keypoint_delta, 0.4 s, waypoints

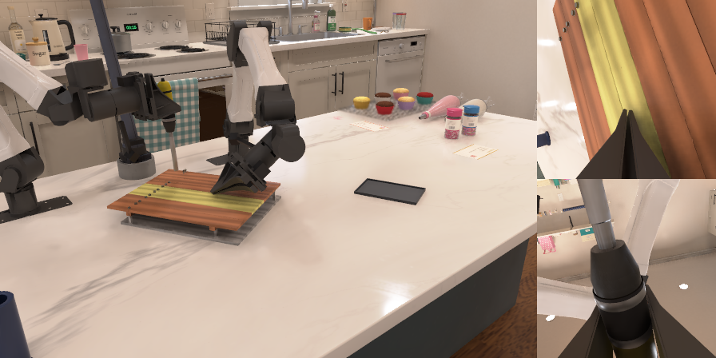R -230 236 1050, 73 -5 68, -68 4 73, 31. L -129 395 936, -73 61 -30, 57 79 23, 2. Camera 1209, -1 37 93, 100 3 0

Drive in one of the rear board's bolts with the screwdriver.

R511506531495509507508505493 L500500500500500500500500500
